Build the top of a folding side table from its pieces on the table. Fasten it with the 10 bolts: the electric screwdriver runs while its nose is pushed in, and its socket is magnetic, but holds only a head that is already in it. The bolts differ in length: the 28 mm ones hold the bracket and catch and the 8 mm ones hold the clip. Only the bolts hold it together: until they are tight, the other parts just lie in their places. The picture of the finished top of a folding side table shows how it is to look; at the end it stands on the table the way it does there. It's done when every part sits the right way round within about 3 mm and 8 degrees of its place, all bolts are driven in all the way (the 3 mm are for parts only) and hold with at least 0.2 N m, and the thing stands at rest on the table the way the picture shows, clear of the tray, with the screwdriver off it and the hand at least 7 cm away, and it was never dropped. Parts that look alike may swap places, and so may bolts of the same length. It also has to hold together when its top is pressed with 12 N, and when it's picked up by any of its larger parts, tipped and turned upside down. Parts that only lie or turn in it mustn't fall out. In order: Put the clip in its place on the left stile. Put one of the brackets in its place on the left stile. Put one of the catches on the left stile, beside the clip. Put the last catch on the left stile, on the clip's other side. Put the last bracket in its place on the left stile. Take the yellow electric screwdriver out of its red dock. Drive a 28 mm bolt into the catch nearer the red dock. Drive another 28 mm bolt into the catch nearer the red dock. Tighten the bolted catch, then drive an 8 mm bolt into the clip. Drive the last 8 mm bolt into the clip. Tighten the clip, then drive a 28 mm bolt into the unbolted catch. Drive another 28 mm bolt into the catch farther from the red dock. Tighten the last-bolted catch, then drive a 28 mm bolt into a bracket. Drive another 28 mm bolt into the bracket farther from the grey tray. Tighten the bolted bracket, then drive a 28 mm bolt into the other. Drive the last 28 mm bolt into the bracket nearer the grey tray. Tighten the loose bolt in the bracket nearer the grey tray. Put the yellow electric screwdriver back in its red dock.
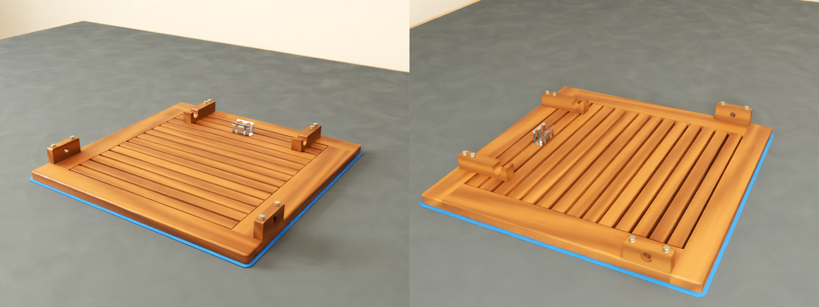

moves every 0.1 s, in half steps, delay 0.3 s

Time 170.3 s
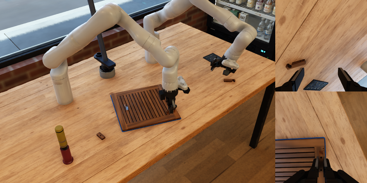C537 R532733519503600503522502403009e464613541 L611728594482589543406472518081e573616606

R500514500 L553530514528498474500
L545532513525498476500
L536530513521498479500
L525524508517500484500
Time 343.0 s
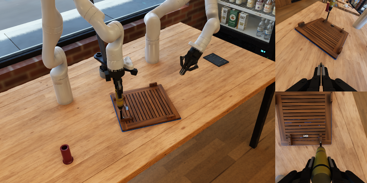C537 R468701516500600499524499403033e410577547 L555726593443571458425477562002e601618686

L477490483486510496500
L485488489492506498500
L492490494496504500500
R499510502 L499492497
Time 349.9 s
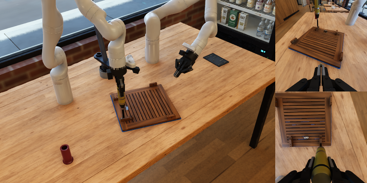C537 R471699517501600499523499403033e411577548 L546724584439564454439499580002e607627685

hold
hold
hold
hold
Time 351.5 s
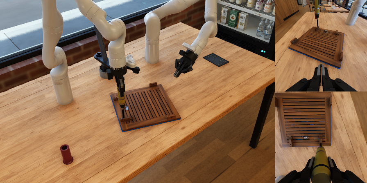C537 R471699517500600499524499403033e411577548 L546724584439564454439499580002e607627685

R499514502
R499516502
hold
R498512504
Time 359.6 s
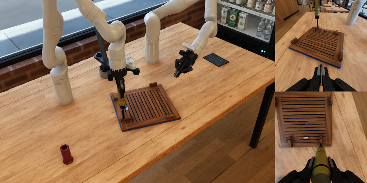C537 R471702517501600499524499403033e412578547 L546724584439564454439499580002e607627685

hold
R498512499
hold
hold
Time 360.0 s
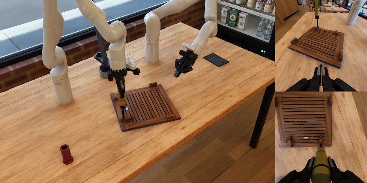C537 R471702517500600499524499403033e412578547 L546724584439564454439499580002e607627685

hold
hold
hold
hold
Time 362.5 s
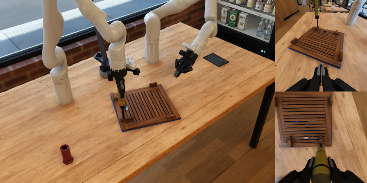C537 R471702517500600499524499403033e412578547 L546724584439564454439499580002e607627685

R498502499
R500508500
R500510500
R500512500
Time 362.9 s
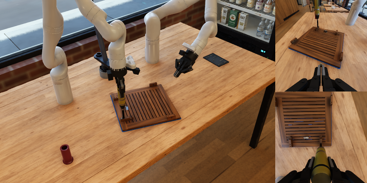C537 R471701517501600499524499403033e412578547 L546724584439564454439499580002e607627685

R500512500
R498512499
hold
hold
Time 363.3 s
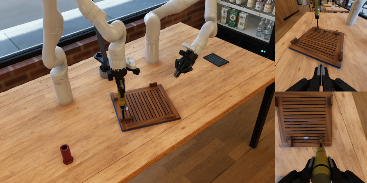C537 R471701517500600499524499403033e412578547 L546724584439564454439499580002e607627685

hold
hold
hold
hold
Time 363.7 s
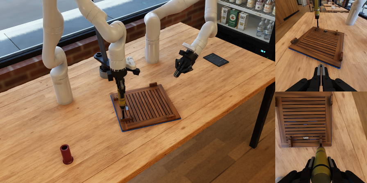C537 R471702517500600499524499403033e412578547 L546724584439564454439499580002e607627685

hold
hold
hold
hold
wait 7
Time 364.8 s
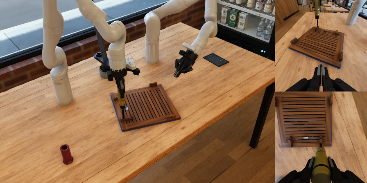C537 R471702517500600499524499403033e412578547 L546724584439564454439499580002e607627685

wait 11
R500504500
R500494500
R500480500
R500466500
R504446502
R510442507
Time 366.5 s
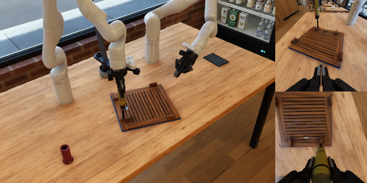C537 R471701517500600499524499403033e412578547 L546724584439564454439499580002e607627685

R521450521504500497500
R537458533505500494500
R553472547507500490500
R564480557510500489500
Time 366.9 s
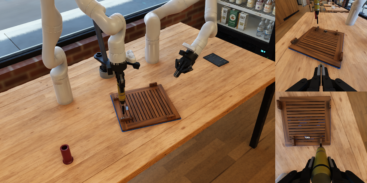C537 R472692517501600499523499403033e408576550 L546724584439564454439499580002e607627685

R568486561510500487500
R573484566511500485500
R575484567511500485500e516506494
R575484567510500487500
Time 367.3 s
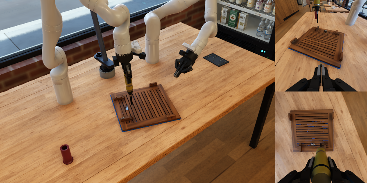C537 R482686527507600504523502403033e409576551 L546724584439564454439499580002e607627685

R573486566510500487500
R574486568511500485500
R574486568511500485500
R575480567511500485500
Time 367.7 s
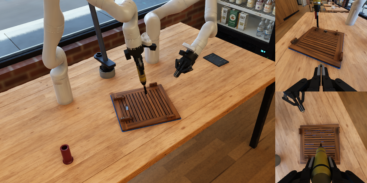C537 R497683540516598511524507403033e413577551 L546724584439564454439499580002e607627685

R574484568511500485500
R568490570510500487500
R558498561508500488500
R547504547507500490500
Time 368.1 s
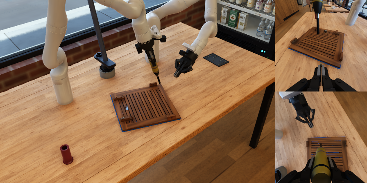C537 R511681553524595518524512404033e419579551 L546724584439564454439499580002e607627685

R532512531505500494500
R520514518
R511512510e511506492
R505508503501500498500
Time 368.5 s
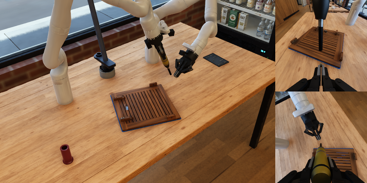C537 R525680567532591525526517405033e425581552 L546724584439564454439499580002e607627685

L500498500
R500500500
hold
hold
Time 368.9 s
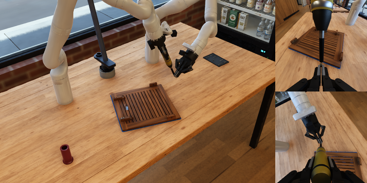C537 R528683570533591526526517405033e428583550 L546724584439564454439499580002e607627685

R500498500
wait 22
R500500500
R502504501
R502506501500498500500
R502506501499494497500
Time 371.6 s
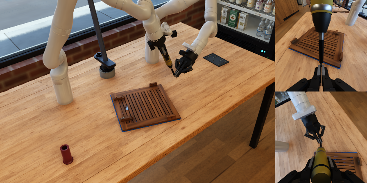C537 R528683570533591526526518405033e428583550 L546723584439564454439499580002e607627685

R502502501494484493500
R500500500491476491500
R500500500489470490500
R500500500489468490500
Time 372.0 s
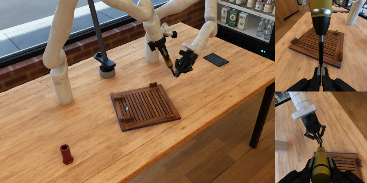C537 R529685570533591526528517406033e429583550 L546723584439564454439499580002e607627685

R500500500487468490500
R500500500487468490500
R500498500487468490500
R501496498489468490500
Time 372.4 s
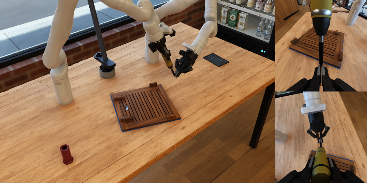C537 R529685570534590526550506414033e428583548 L546723584439564454439499580002e607627685

R500498500487468490500
R500498500487466490500
R500498500487466490500
R500498500489468490500
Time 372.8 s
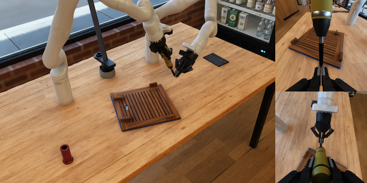C537 R529685570534590526569495428033e428584546 L546723584439564454439499580002e607627685

R500498500489468490500
R500498500489468490500
R500498500489468490500
R500498500489472490500
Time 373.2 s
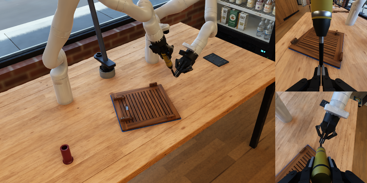C537 R529685570534590526584484447033e429584544 L546723584439564454439499580002e607627685

R500498500494482493500
R500498500497490496500
hold
hold
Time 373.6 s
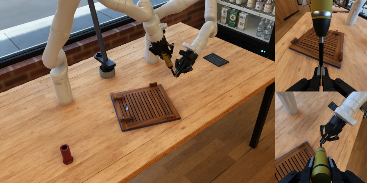C537 R530685570534590526591475468033e429585542 L546723584439564454439499580002e607627685

hold
hold
hold
hold
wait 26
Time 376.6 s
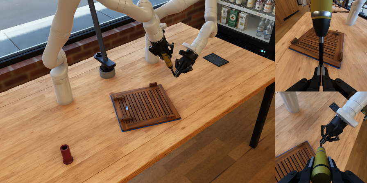C537 R530685570534590526592474471033e429585541 L546723584439564454439499580002e607627685

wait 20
L500502500500500500514
L500502500500500500507
hold
hold
hold
hold
L501496503
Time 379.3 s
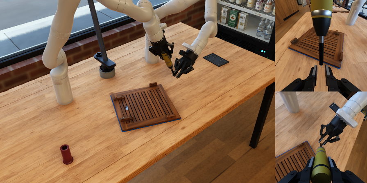C537 R530685570534590527592474471033e429585541 L546724584439564454439499580014e607627685

R498498499 L506492507
R491496496499500502500 L514484513
R478496490496500503500e486494496 L525476518502498501500
R463496480496500505500 L530474525504496500500
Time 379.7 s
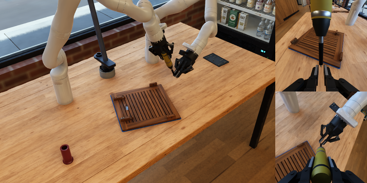C537 R530685570534590527592474471033e429585541 L546723584439564454440499580013e607627685

R445502472494500508500 L533480529510492502500
R429504464490500511500 L533488529517486506500
R411504460488500516500 L531496528523480509500
R405500453488500516500 L526502528525478508500
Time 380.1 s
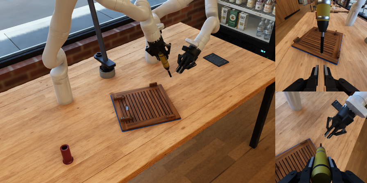C537 R525685568532591525593475471033e426584541 L550719588439565454438498579013e603623691

R405500448488500516500 L526508528527476508500
R405502448488500516500 L526510528529474509500
R407506449485500517500 L526510528527474508500
R409514450485500517500 L525510527525476508500
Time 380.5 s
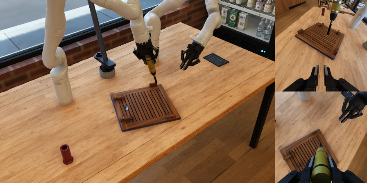C537 R506685559522596516595483473033e416580544 L557718595443569456428482567013e598616693

R411524453487500518500 L527510526525474508500
R422534459488500516500 L526510528528472507500
R441540470490500513500 L526510530528472507500
R460540481494500508500 L526508530526472506500
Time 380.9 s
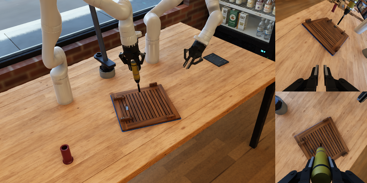C537 R487688548510599507596492474033e407576549 L563720601446574459419466547013e593609691

R477534491497498505500 L529508532524472505500
R491524496 L527508531524470505500
R498516499499500502500 L527508531523470507500
R499510502 L525508532523470507500
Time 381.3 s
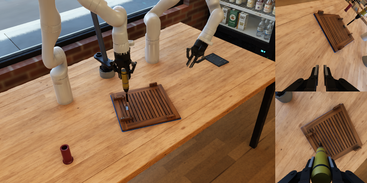C537 R476695543503600501597498474033e406576550 L568722607450578463414456525013e587603688

L527510533524470505500
R500498500 L526510530523470502500
L528510529523468502500
L528510529522468504500
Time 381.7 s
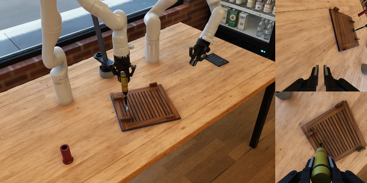C537 R475700543501600501597499475033e408576549 L574724614454582466414450494013e583598685

L528508529521468503500
L525508527521470503500
L526508525519468502500
L527508526520468501500
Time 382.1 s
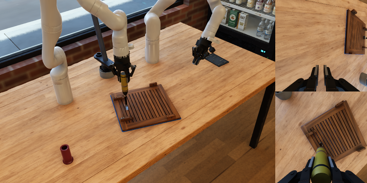C537 R475700543501600501597499475033e408576549 L580726621459586470420451467013e580595682

L526508528520466501500
L525506527520468501500
L526506530520468501500
L526506528518468500500
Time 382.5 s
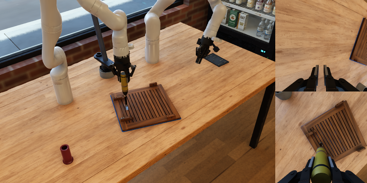C537 R475700543501600501597499475033e408576549 L585727626464590473431456442013e577592678

L526506528518466500500
L527502526516466499500
L527502526516466499500
L527502526516466499500
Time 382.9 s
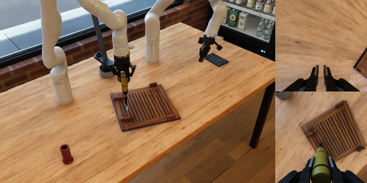C537 R475700543501600501597499475033e408576549 L590729633470593477448464422013e575590675

L526502525516466499500
L529500527514466498500
L526500528514466498500
L526500530514464498500
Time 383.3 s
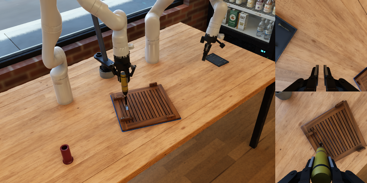C537 R475700543501600501597499475033e408576549 L596729638475595481470474408013e573589671

L526502530512464497500
L529502532513464495500
L528504529513464495500
L528504529512464494500
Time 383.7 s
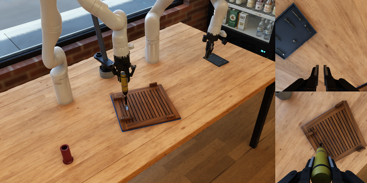C537 R475700543501600501597499475033e408576549 L601729644481597485494484402013e571588668

L527506531511464496500
L526510530511464496500
L526516528510464494500
L526520525510464494500
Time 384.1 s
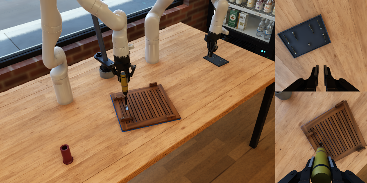C537 R475700543501600501597499475033e408576549 L607730650488599489520492402013e570587665

L523522526510462494500
L520524523508464493500
L518524522508468493500
L515526514507476494500
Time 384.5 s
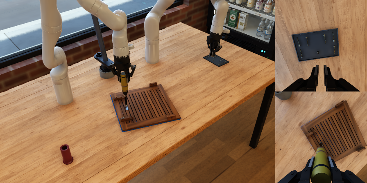C537 R475700543501600501597499475033e408576549 L613733656493600493545497411013e572589662

L510524507504484495500
L505522504504490497500
L501516503
L502510501
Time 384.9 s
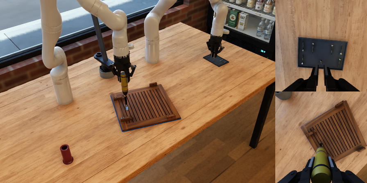C537 R475700543501600501597499475033e408576549 L616739659499600497563499422013e575591658

hold
hold
hold
hold
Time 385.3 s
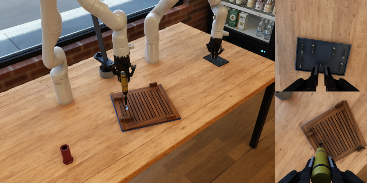C537 R475700543501600501597499475033e408576549 L617742660500600498565499424013e577593656

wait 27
L500502500
R500500500 L500504500500502500500
R501504498 L500508500498504499500
R498508499 L502512501498506499500
R498510499 L502516501500506500500
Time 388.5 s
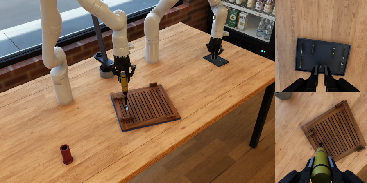C537 R475700543501600501597499475033e408576549 L617742660500600498565499424013e577593656

R498510499 L503514499500506500500
R500508500 L503508499500504500500
R500506500 L502504501
Re502502492
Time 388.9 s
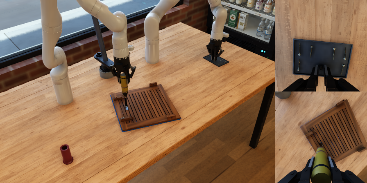C537 R475702542501600501597499475033e408577548 L617744660500600498562499421013e579594657

hold
hold
R500498500
L499502502500500500487
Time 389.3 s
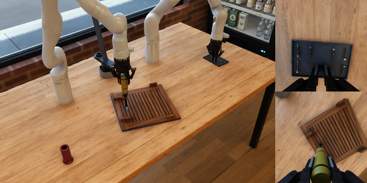C537 R475703542501600501597499475033e409577547 L617745660500600498561498421013e580595657

hold
hold
hold
hold
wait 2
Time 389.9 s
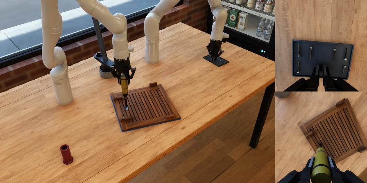C537 R475703542501600501597499475033e409577547 L617745660500600498561499421006e580595658

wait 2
L504500497
L505500498
L508500502
L508500506
L509500504
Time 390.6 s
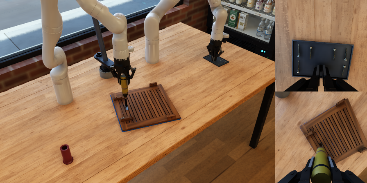C537 R475703542501600501597499475033e409577547 L618745660500600498561498421006e580595658

L506500501
hold
hold
hold
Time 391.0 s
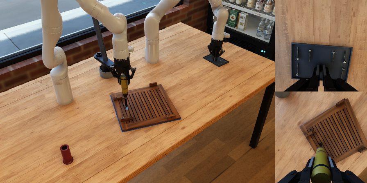C537 R475703542501600501597499475033e409577547 L619745661500600498561498421006e581596658

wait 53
L500500500500500500515
L500500500500500500506
hold
hold
hold
hold
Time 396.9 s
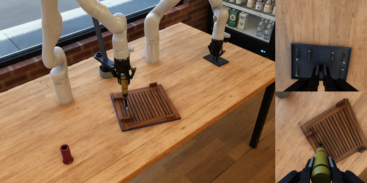C537 R475703542501600501597499475033e409577547 L619745661500600498561498421018e581596658

hold
R500500500 L501496503
R500502500 L501494503
R500504500 L498486499
R500504500 L494480495500500500503
